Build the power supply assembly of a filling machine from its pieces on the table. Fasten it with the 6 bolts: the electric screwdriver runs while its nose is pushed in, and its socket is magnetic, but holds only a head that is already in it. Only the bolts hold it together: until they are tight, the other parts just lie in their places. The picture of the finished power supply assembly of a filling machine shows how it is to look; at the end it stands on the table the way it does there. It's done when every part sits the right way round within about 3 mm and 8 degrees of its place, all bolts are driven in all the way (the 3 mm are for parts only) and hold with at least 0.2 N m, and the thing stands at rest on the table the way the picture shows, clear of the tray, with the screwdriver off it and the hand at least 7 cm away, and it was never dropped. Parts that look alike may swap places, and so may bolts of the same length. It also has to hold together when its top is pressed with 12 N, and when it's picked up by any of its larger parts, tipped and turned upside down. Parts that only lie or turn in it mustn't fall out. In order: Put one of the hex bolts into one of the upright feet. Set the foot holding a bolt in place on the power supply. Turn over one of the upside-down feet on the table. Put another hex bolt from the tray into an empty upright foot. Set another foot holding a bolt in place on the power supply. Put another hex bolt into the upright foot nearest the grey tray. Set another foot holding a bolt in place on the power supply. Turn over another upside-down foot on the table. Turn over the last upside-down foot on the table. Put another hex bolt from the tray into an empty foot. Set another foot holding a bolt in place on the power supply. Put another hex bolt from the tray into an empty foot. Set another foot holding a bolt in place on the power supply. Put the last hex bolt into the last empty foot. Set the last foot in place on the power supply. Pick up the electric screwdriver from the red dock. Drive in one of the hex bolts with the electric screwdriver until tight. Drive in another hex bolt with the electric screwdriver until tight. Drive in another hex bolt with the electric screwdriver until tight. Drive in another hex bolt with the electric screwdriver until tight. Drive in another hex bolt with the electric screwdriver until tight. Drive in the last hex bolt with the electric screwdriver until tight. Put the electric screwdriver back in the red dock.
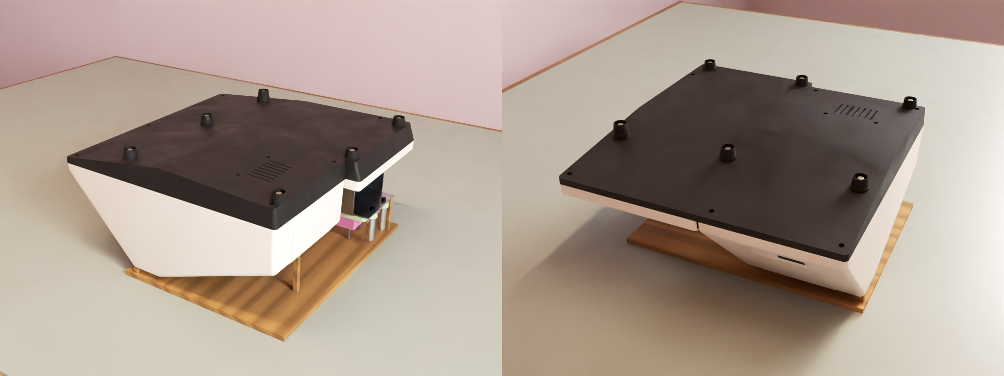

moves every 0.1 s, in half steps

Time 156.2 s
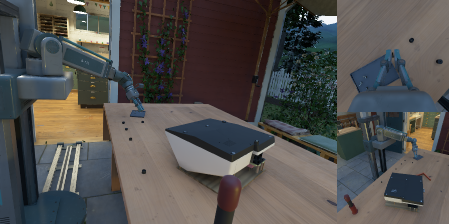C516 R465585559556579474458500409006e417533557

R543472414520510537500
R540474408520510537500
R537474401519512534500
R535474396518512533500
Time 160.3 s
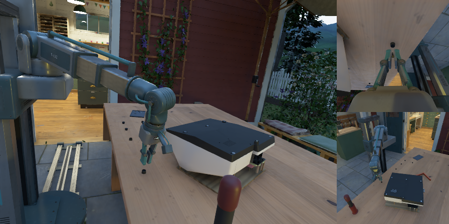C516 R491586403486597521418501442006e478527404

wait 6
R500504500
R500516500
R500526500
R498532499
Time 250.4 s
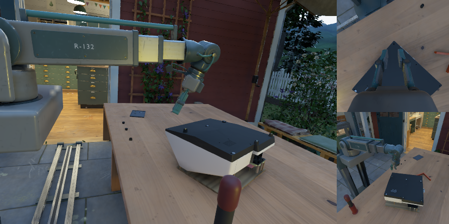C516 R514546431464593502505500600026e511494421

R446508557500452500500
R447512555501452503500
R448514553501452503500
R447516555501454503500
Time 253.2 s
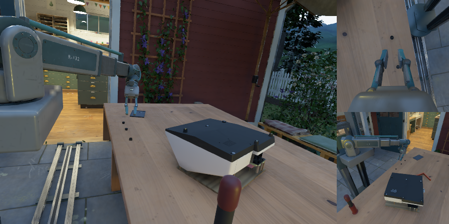C516 R460572491512582445402500478026e445521500

R457530549489454496500
R457530549489454496500
R458532547489454496500
R460532549490454494500
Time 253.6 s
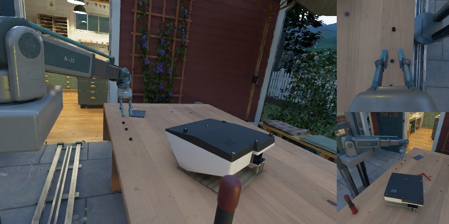C516 R453577499528579445411500454026e432527507

R461534547490456494500
R465534544491458492500
R471534538492462493500
R476530530492468493500
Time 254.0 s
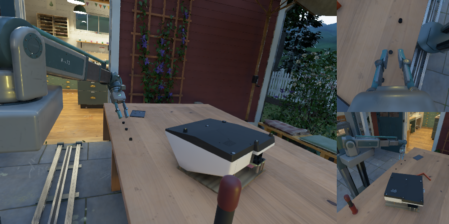C516 R447582506544574449424500435026e420534511

R482530522494472494500
R487526514496478495500
R492522509498482496500
R495518504498488496500
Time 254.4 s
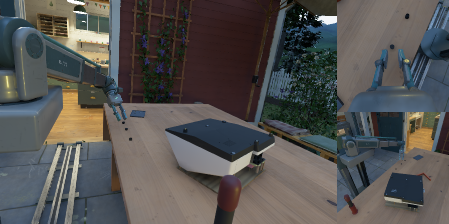C516 R445586509552571453433500425026e413539512

R499512502
hold
R500502500500498500500
hold
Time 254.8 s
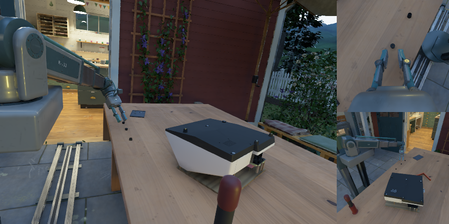C516 R445588509555570455436500423026e412541512

hold
R500500500
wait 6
R505506496
R513514489
R519522483
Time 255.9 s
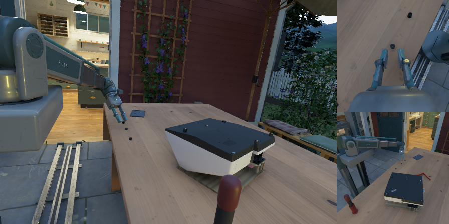C516 R446589508555570455436500423026e413541511

R524528479
R524528479
R525526480
R521520484
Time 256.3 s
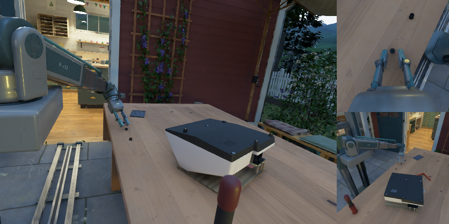C516 R450593505555570455436500423026e416545508

R516518488
R511514493
R507512495
hold
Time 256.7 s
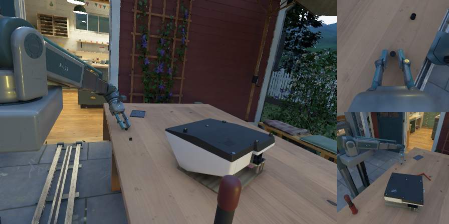C516 R452595504555570455436500423026e418547507

hold
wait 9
R500502500
R500504500
hold
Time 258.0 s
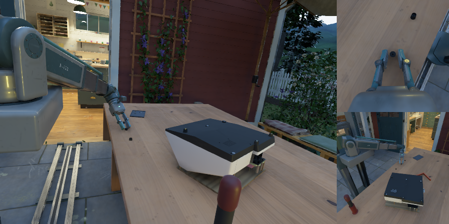C516 R452596504555570455436500423026e418548506

R500504500
R500504500
R500506500
hold
R500506500
hold
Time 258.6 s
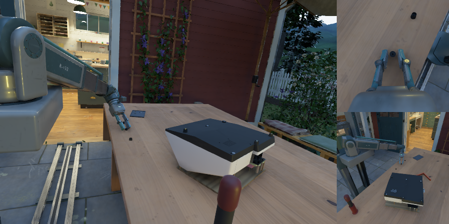C516 R452596504555570455436500423026e418548507

R500504500500500500486
hold
hold
hold
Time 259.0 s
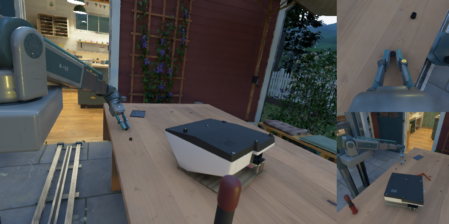C516 R452596504555570454436500423016e418548507

R500504500502500501494
hold
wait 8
R500502500
R500500500502500504500
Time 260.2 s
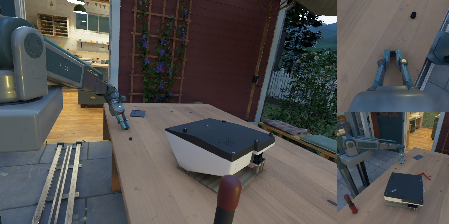C516 R452596504555570455436500423015e418548507

R502498501505500507500
R502496501511500513500
R503494499515500518500
R502494497519500523500
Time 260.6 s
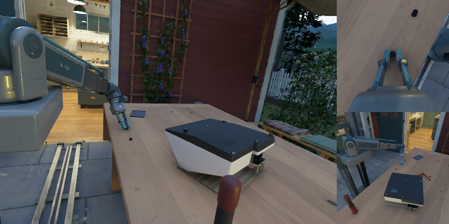C516 R452596504549577459436500423015e420545505

R503494495523500528500
R502494497527500532500
R504494498530500536500
R504494498531500539500
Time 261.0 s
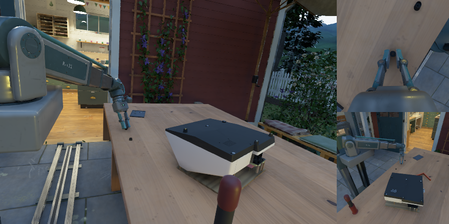C516 R452595503535589471436500423015e427538498

R505494499532500540500
R505494499533500538500
R504496498532500537500
R504498498532500537500
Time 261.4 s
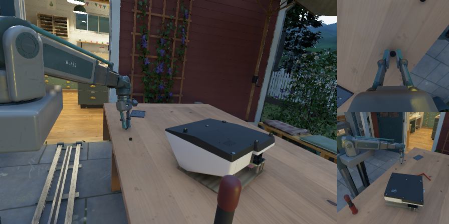C516 R453594503515598487436500423015e437533489

R504500498531500539500
R504500498531500539500
R505502496532500537500
R505502496532500537500
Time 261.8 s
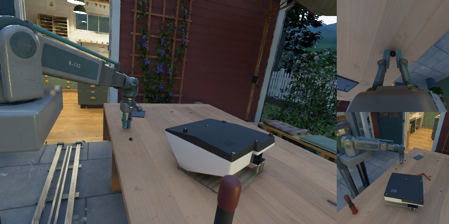C516 R454595503494600504436499423015e446531479

R505502496532500537500
R504502498530500536500
R504502498527500532500
R504504498523500528500
